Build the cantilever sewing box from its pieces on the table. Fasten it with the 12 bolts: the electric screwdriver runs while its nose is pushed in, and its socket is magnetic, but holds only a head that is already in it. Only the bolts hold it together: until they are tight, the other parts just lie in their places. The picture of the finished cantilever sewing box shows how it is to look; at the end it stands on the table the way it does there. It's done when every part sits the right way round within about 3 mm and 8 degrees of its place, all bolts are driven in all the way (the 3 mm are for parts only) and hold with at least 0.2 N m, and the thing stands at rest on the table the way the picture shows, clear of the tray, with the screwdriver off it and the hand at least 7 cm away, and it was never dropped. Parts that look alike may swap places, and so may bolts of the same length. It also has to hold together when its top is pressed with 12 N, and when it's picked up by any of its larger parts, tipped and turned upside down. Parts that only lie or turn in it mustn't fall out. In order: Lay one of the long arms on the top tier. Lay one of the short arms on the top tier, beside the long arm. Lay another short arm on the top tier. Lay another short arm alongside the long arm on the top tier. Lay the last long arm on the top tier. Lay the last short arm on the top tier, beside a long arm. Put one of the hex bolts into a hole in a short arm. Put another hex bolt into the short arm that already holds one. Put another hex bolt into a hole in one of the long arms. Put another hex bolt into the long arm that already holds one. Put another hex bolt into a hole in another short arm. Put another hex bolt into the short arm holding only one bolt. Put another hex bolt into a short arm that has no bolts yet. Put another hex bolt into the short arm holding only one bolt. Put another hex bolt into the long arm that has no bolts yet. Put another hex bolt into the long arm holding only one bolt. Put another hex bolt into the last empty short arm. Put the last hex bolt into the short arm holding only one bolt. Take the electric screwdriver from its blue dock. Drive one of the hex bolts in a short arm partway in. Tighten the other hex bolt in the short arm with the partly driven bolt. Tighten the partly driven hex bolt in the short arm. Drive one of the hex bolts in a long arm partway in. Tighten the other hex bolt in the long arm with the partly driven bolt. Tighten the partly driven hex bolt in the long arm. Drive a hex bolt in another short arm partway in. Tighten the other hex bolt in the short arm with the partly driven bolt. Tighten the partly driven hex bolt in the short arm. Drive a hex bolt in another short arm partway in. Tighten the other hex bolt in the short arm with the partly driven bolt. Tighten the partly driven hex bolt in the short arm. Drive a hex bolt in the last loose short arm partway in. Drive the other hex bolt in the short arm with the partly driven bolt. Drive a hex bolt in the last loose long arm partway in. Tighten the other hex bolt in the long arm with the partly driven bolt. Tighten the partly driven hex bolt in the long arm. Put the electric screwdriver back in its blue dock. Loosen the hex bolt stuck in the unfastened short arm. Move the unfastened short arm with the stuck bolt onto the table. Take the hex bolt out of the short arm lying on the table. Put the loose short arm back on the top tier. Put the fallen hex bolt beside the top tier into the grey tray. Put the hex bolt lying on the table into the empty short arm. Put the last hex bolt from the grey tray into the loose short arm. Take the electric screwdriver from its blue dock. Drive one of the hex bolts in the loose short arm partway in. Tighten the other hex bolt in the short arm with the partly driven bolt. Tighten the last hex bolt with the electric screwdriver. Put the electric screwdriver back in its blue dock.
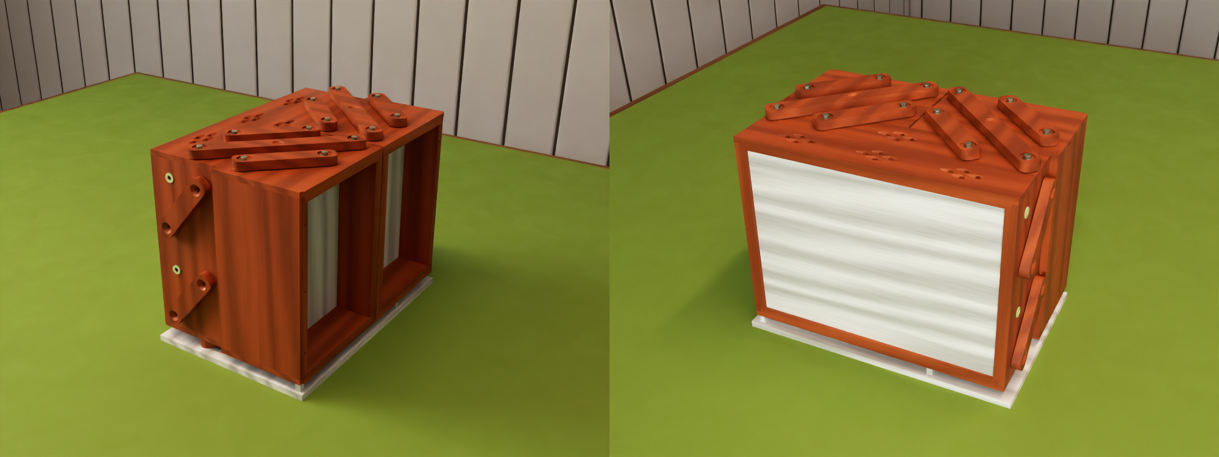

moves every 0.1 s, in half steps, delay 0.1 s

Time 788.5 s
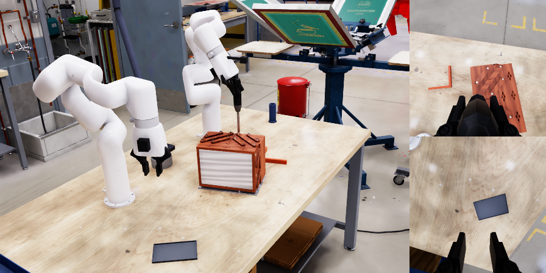C523 R447658557501600500598500478034e363594624 L522629668545586478455501411035e484591788

hold
hold
hold
L500504500
hold
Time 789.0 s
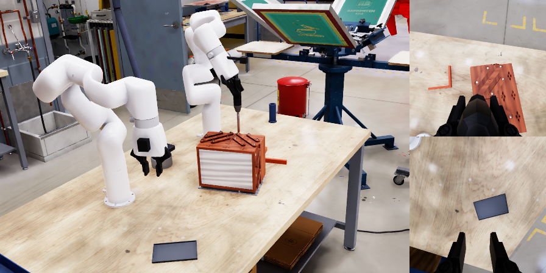C523 R447658557501600500598500478034e363594624 L522630668545586478455501411035e484591788

hold
hold
L500502500
hold
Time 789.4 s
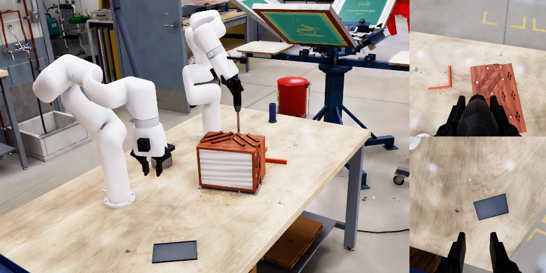C523 R447658557501600500598500478034e363594624 L522630668546586478455501411035e484591788

hold
hold
hold
hold
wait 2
